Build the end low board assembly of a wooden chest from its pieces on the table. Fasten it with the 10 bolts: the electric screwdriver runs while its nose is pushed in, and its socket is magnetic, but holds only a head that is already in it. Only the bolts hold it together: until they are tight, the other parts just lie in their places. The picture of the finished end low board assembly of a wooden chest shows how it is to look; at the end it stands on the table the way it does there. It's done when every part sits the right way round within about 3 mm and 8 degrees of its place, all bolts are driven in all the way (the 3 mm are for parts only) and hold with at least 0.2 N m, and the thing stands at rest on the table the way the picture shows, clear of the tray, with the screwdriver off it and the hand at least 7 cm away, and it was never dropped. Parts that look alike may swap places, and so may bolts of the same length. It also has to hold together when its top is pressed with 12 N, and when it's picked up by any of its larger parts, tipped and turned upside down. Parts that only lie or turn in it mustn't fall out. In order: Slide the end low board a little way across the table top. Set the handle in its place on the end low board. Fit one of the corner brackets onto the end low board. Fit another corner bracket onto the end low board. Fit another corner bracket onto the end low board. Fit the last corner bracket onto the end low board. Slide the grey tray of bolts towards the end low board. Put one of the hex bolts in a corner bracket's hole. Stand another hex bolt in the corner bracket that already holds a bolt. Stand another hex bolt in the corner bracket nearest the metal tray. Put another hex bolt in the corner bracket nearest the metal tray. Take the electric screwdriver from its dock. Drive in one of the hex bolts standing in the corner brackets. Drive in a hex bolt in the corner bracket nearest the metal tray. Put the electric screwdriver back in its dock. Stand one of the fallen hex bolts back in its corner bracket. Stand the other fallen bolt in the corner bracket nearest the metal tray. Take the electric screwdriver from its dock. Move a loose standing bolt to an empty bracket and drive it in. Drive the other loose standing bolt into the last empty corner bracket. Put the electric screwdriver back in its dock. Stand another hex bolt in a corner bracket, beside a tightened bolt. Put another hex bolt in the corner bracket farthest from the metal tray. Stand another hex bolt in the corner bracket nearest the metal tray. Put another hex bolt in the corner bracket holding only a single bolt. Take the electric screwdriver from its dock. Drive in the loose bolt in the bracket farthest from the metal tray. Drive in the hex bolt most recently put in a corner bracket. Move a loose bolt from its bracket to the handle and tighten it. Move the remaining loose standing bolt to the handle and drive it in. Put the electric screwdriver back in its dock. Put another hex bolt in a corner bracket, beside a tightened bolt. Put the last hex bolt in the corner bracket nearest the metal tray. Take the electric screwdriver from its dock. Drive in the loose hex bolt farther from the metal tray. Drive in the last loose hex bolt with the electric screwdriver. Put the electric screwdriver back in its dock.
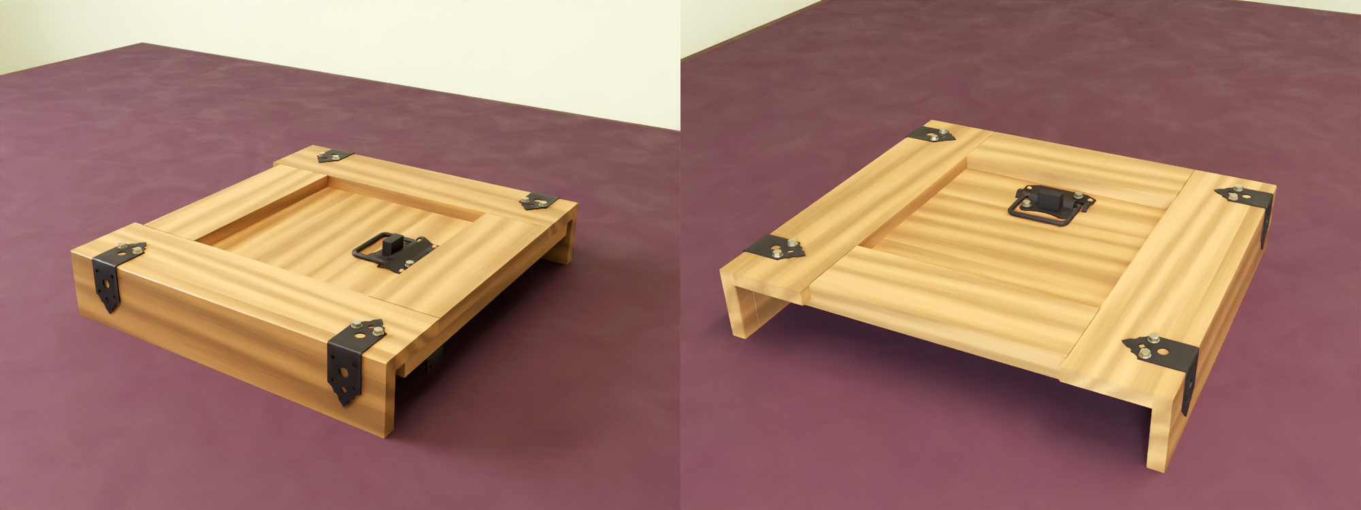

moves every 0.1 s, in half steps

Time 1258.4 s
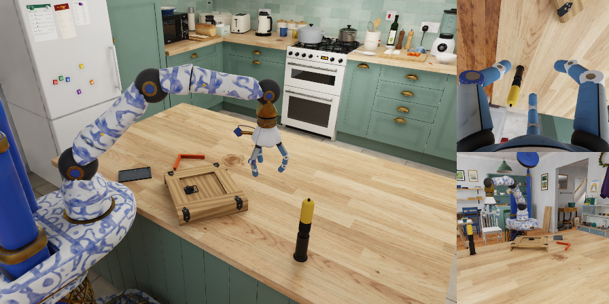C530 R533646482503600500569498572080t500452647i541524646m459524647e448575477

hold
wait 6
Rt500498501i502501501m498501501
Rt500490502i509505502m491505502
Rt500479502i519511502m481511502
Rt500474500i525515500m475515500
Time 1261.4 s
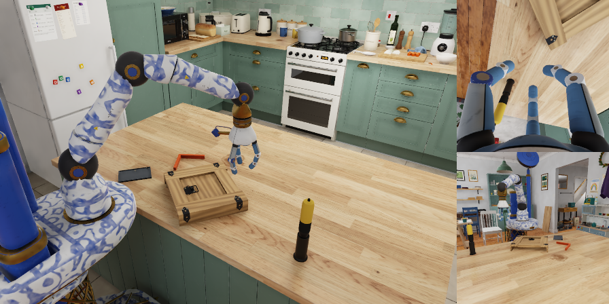C530 R513655501503600500562498578044t500459650i521512648m479512648e433564483

R429530568500490503500t500480497i531518499m468518499
R428532566500490503500t500481498i529517499m470517499
R425530566500488503500t500501499i506504498m494504498
R427530565501488501500t500502499i501501499m499501499
R429532565500490500500t500506500i497499500m502499500
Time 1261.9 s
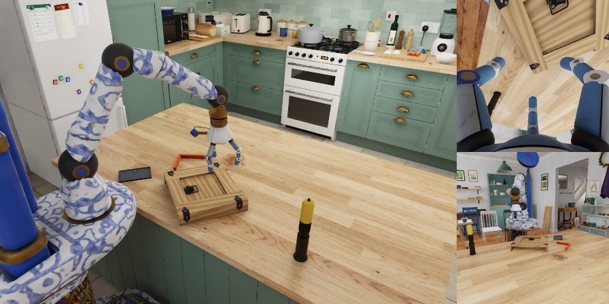C530 R493663519502600500554499584098t500443647i549528646m451529647e424560487

R428532566499490501500i498499500m502499500
R425532566500490503500t500511500i488493500m512493500
R426530568501490501500t500521498i474485496m526485496
R428528569501490501500t500522496i472484494m528484494
R429528568501490501500t500501500i501500500m499500500
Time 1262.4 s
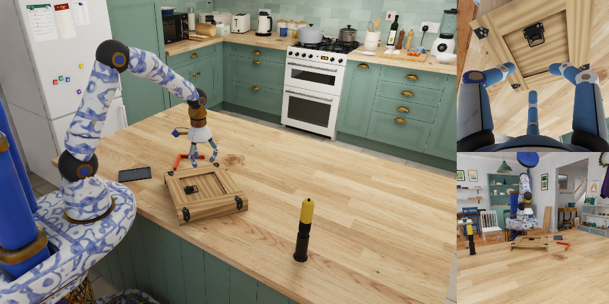C530 R473672537502600500546499589053t500463645i528516644m472517644e418559493

R429528568500490500500t500496498i507504499m493504499
R429528568500490500500t500496500i507504500m493504500
R428532569501488501500t500508498i491495496m509495496
R428536569500488503500t500520494i477487490m523487490
R429536568500490500500t500520493i477487489m523487489
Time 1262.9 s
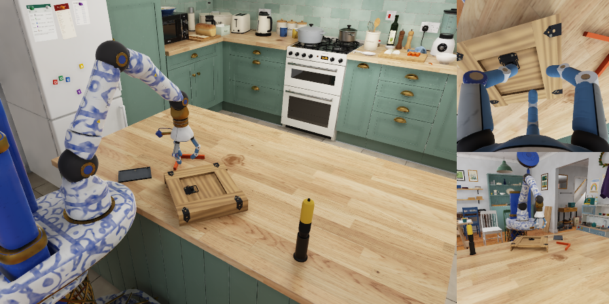C530 R454680556501600499537500593044t500467643i525514641m475514641e415562503

R425534566500490500500t500522489i476486484m525486484
R425530566501490501500t500513491m515491488
R427530565501490501500t500504495i498499495m502499495
R427530565501490501500t500478504i515509504m485509504
R425528566501488501500t500481501m486510504
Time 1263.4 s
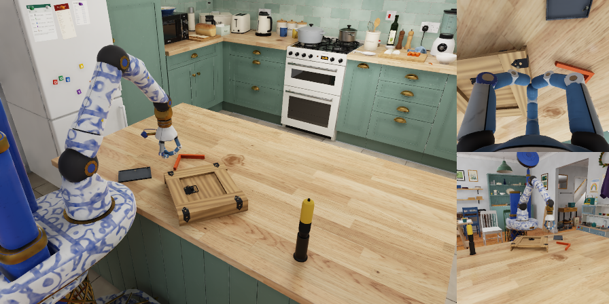C530 R433689574501600499528501596009t500483633i509504629m491505629e410568515

R428528566501488501500t500501499i505504504m495504503
R431532567500490500500t500508497i501501501m499501501
R429534565500490500500t500498498i496498500m503498500
R429536565501490501500t500497500i497498500m503498501
R438542557503490500500t500503500m503498500
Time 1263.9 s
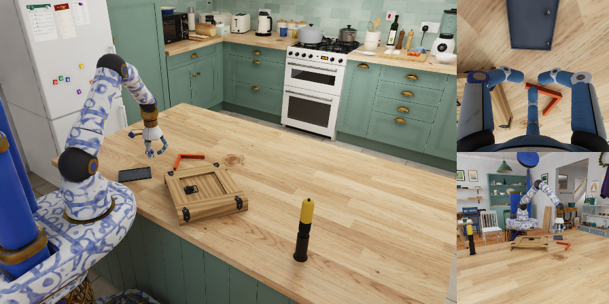C530 R414698592501600498518501598024t500474633i515508633m485509633e403578529

R463552537t500507500
R484556518t500507500
R496546504501500501500t500505500
R499530499t500502499i496498498m504498498
R501514499t500506496i490495494m510494494
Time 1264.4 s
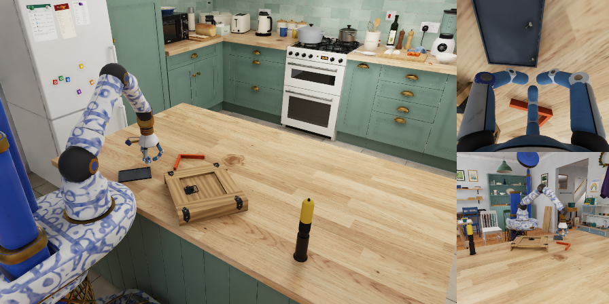C530 R408710597500600499516501599015t500483633i513507633m487507632e401587536

R501504499t500501500i501500500m499500500
Rt500501501i503502502m497502502
hold
hold
hold
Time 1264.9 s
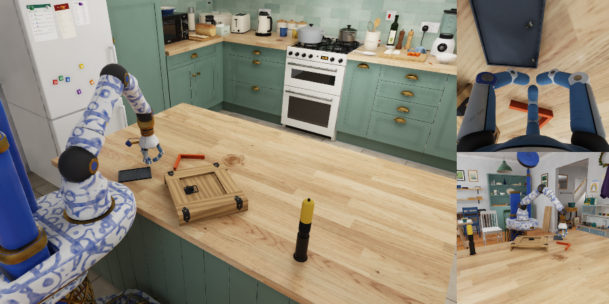C530 R408711597500600499516501599014t500485632i513508633m487508633e402587536

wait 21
R499500499499504499500t500498500i501501500m499501500
R496500498496512498500
R493502495493522495500t500496500i503502500m496502500
R493504493489532494500
R488504492488540492500t500497500i504502500m496502500
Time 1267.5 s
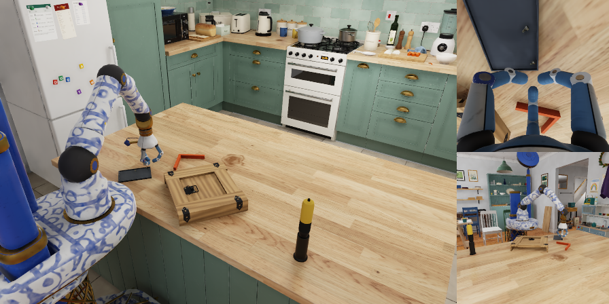C530 R408711595503600494531505595020t500482633i515509633m484509633e398589538

R486504491485548492500t500496500i504502500m496502500
R486504488483550491500
R486504488483548491500t500495500i505502500m496502500
R489504491485544492500t500497500i503501500
R492504494486536494500t500495500i504502500m496502500
